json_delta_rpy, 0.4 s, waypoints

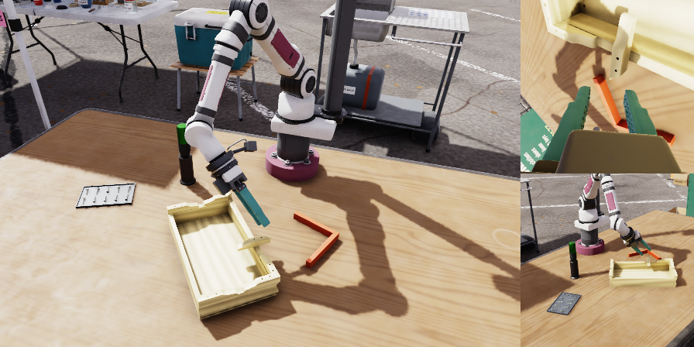R 390 15 99, 17 66 -73, -66 -48 -58, 36. Camera 1044 201 688, -79 -23 -56, -29 96 2

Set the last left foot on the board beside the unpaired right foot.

{"arm": {"position": {"x": 20.4, "y": -4.5, "z": 8.8}, "rotation": {"roll": -30.8, "pitch": 10.9, "yaw": -4.1}}}
